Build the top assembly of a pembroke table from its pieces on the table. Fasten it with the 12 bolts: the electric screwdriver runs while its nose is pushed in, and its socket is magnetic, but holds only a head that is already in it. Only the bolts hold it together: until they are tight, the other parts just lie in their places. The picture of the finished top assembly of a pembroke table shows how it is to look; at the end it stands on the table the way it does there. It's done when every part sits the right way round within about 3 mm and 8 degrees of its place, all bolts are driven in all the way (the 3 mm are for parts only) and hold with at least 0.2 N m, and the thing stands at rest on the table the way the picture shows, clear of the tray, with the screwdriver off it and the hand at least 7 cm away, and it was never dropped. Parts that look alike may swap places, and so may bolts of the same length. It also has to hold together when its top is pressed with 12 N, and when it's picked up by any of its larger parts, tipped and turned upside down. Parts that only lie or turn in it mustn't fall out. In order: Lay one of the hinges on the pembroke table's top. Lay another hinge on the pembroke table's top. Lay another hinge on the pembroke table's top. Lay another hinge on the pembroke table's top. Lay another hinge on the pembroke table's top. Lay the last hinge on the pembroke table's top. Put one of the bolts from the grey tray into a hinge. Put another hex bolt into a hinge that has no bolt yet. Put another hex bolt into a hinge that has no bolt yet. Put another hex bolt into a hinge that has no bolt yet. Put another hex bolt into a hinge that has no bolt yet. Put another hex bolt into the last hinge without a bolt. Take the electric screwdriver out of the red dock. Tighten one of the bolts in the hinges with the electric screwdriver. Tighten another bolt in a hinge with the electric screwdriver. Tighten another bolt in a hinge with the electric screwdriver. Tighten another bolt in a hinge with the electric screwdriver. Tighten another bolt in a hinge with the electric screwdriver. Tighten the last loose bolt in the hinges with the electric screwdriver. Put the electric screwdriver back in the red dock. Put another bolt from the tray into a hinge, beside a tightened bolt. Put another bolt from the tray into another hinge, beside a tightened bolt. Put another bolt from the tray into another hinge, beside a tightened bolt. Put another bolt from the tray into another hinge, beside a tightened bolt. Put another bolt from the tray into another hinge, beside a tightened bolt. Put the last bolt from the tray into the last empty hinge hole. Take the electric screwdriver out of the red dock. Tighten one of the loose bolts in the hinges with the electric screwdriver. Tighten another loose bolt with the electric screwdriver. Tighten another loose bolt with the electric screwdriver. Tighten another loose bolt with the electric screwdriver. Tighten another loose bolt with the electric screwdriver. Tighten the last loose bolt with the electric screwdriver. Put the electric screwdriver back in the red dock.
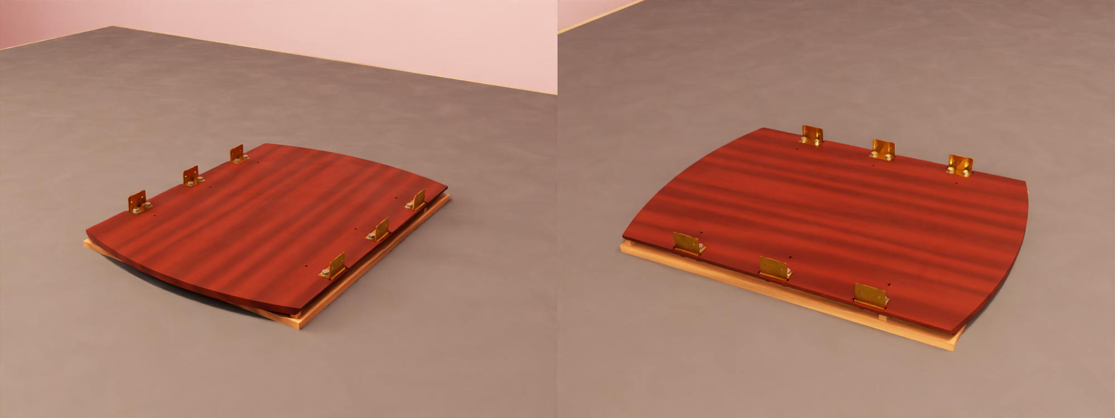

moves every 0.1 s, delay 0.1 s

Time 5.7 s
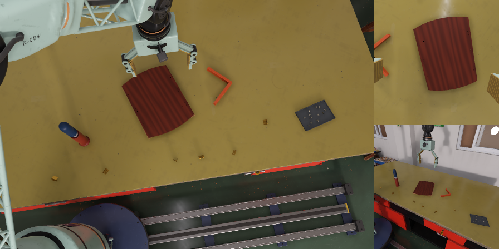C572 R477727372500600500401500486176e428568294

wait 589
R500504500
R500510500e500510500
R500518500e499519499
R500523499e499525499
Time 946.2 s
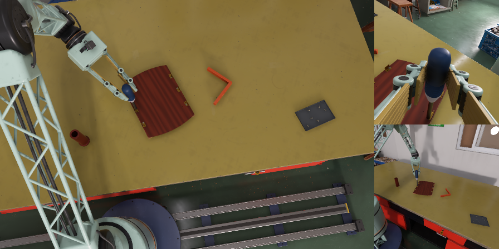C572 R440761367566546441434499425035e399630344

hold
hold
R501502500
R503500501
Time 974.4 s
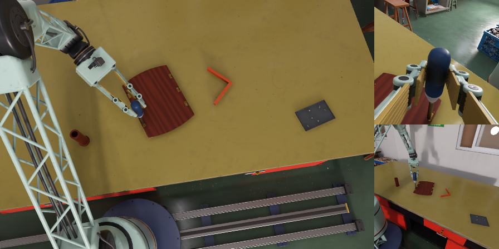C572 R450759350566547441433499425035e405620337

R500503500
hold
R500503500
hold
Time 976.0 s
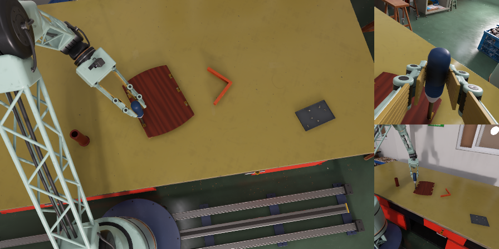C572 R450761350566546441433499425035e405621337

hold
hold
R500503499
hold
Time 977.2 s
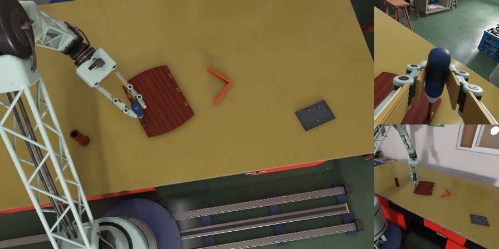C572 R450761350566547441433499425035e405621337

hold
hold
hold
hold
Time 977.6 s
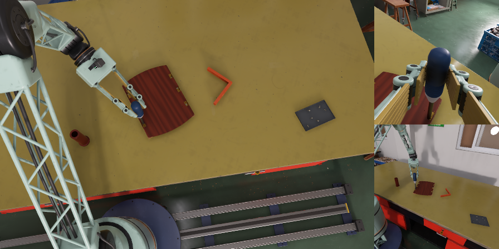C572 R450761350566547441433499425035e405621337

hold
hold
hold
hold
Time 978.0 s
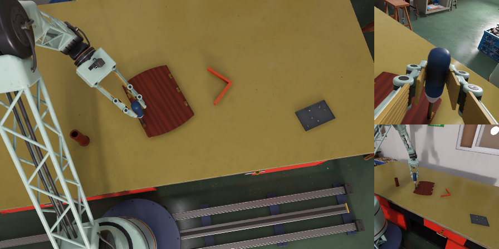C572 R450761350566547441433499425035e405621337

hold
hold
hold
hold
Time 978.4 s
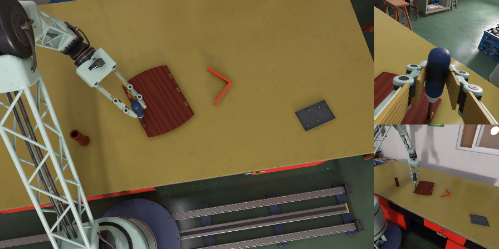C572 R450761350566547441433499425035e405621337

hold
hold
hold
hold
hold
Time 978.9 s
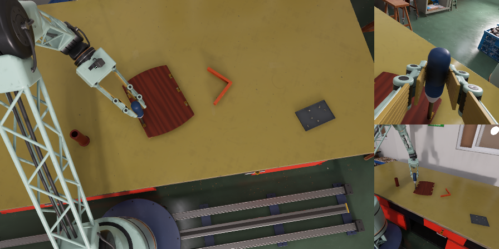C572 R450761350566547441433499425035e405621337

hold
hold
hold
hold
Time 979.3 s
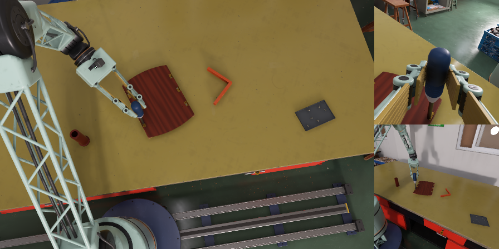C572 R450761350566547441433499425035e405621337

hold
hold
hold
hold
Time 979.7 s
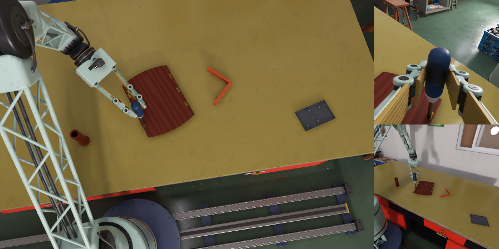C572 R450761350566547441433499425035e405621337

hold
hold
hold
hold
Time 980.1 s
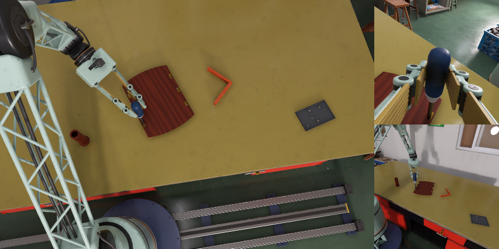C572 R450761350566547441433499425035e405621337

hold
hold
hold
hold
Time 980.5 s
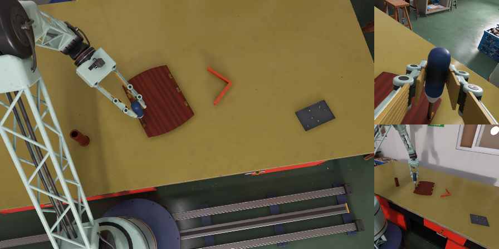C572 R450761350566547441433499425035e405621337

hold
hold
hold
R502502501
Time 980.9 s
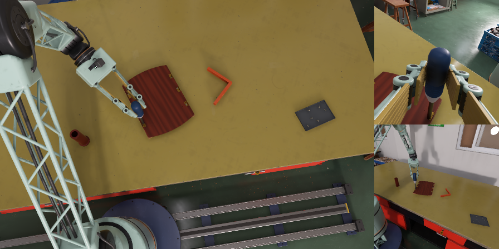C572 R450761350566547441433499425035e405621337

R504499502
R508498504499500502500
R512500506498499504500
R516502508497499506500
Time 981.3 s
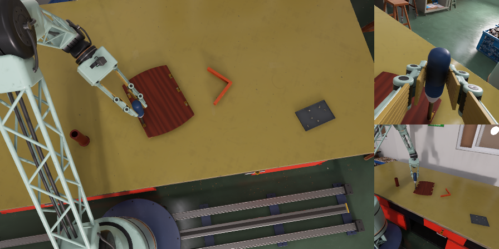C572 R451760350564547440433496426035e407621337

R519503510496500509500
R521504510495500510500
R521506510495499510500
R518506509496498509500
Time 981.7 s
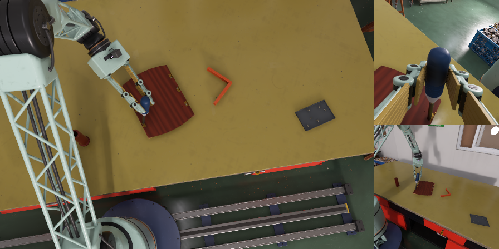C572 R458761354556552435434480427035e416622339

R515506508497498509500
R511505506497498507500
R507503504498498505500
R504501502499498503500
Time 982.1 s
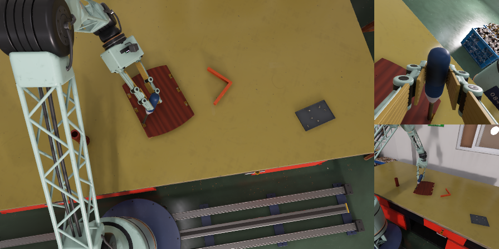C572 R465763357548554431439464430035e424624342

hold
R500498500
R500497500500500500500
R500496501
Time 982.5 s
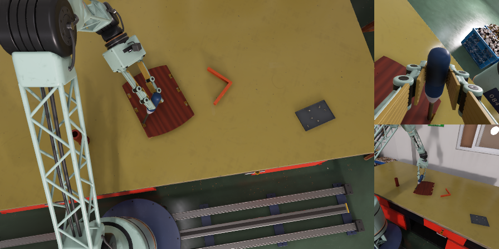C572 R466763358547555432441462429035e425624342

R501495501
R504494502500500499500
R508493503501500498500
R515493506502500495500
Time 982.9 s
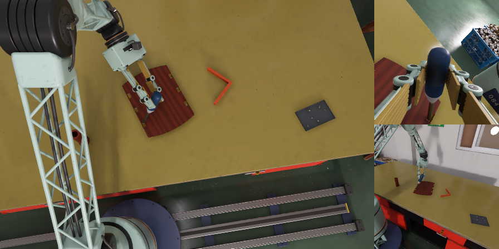C572 R466761358547555432441463429035e426623341

R523493508504500491500
R529494510506500488500
R532494511506500487500
R533495512506499486500
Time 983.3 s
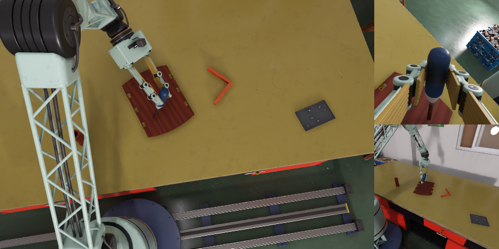C572 R475759361553554434436474428035e428623341

R533496512506499486500
R529497511506498487500
R524498509505498489500
R516499507504498492500
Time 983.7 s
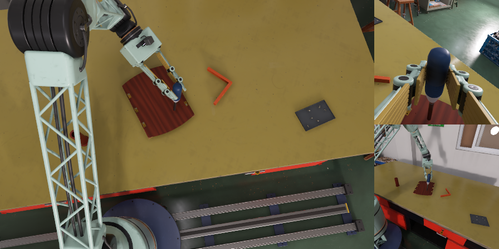C572 R489757366562549438433492427035e432625342

R510500505
R504501503
R503501502
R502501501500500499500
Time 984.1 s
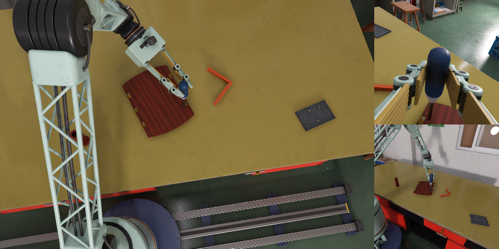C572 R494757368566547441433499425035e433626343

hold
hold
hold
hold
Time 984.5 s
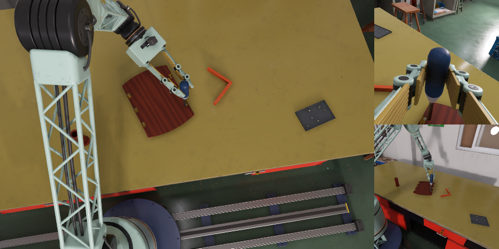C572 R494758368566546441433500425035e433627344

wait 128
R500499501
R502499502
R504500503
R505500504
R504500503
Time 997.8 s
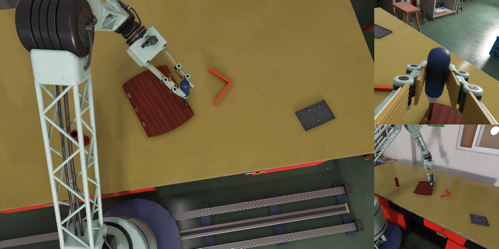C572 R495758369566546441433500426035e434627344

R502501501
hold
R500500499
hold
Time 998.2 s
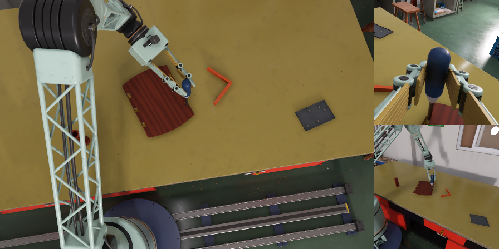C572 R496758370566546441433500425035e434628345

R501500499
R501500499
R501500498
R500499498
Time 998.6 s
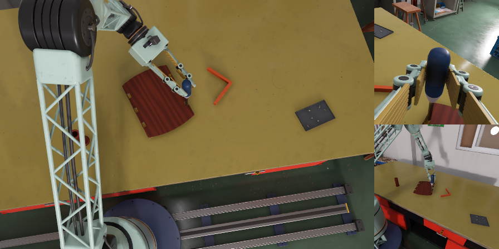C572 R496758369566546441433500425035e434628345

R500500498
R500500499
R500499499
R500498500
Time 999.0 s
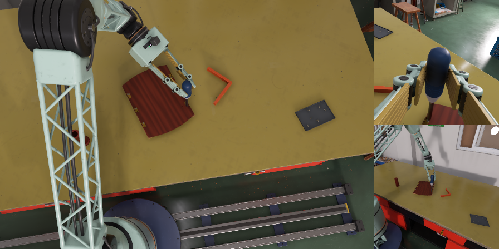C572 R497758369566546441433500425035e434628344

hold
R499498502
R496498501
R494498500
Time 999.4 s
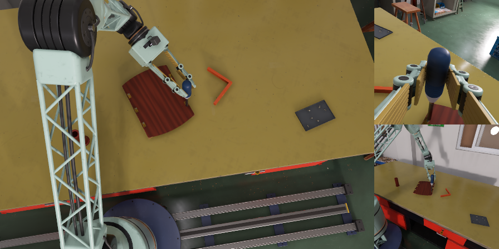C572 R497758369566546441433500425035e435627344

R494499498
R496499498
hold
hold
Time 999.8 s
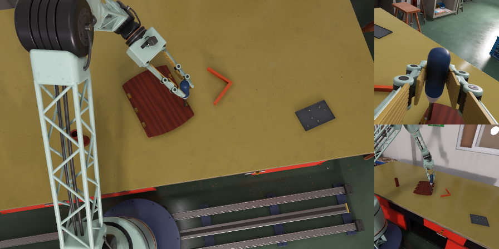C572 R494758368566546441434500425035e433627344

hold
hold
hold
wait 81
R501500502
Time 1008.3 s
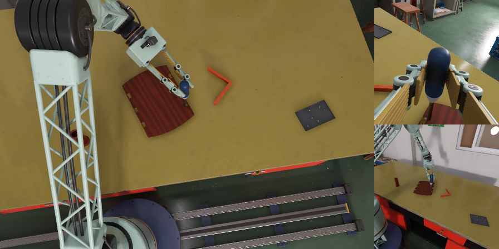C572 R494757368566546441433500425035e433627344

R503500504
R504500505
R504500503
R502501501
